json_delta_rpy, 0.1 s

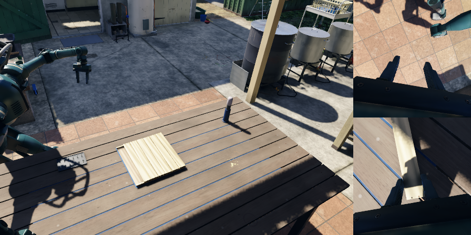R 322 -815 43, 47 -16 -87, -31 -95 0, 39. L 441 304 173, -10 -28 -96, -94 34 0, 54. Base. Camera 679 -1352 1104, 21 76 -61, 97 -22 6

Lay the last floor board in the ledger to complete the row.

{"right": {"position": {"x": 5.5, "y": 9.3, "z": 9.8}, "rotation": {"roll": 0.6, "pitch": 0.1, "yaw": -0.8}, "grip": 0.25}}
